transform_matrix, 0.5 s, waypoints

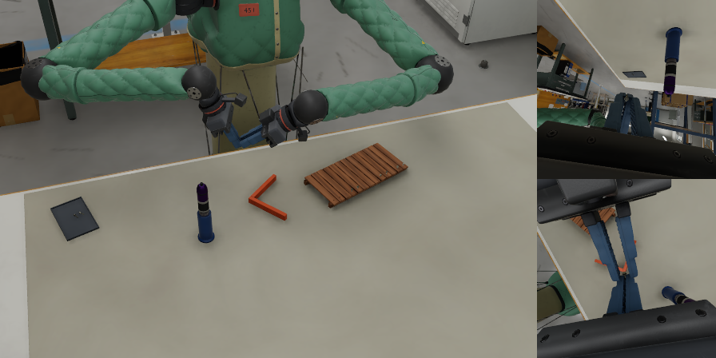R 680 -230 253, 16 41 -90, 94 -35 0, 2. L 688 -209 260, -29 -77 -57, 94 -35 1, 14. Base. Camera 1988 -552 1357, -70 22 -68, 29 96 1
right matrix: 0.314 0.936 0.156 0.680 0.842 -0.351 0.409 -0.230 0.438 0.003 -0.899 0.253; gripper: 0.002
left matrix: 0.208 0.935 -0.287 0.688 0.535 -0.354 -0.767 -0.209 -0.819 0.006 -0.574 0.260; gripper: 0.014
base: 0.000 0.000 0.000

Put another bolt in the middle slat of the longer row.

right matrix: 0.314 0.936 0.157 0.679 0.842 -0.351 0.409 -0.230 0.438 0.003 -0.899 0.253; gripper: 0.010
left matrix: 0.199 0.936 -0.289 0.688 0.540 -0.351 -0.765 -0.209 -0.818 -0.004 -0.576 0.260; gripper: 0.000
base: 0.000 -0.001 0.000
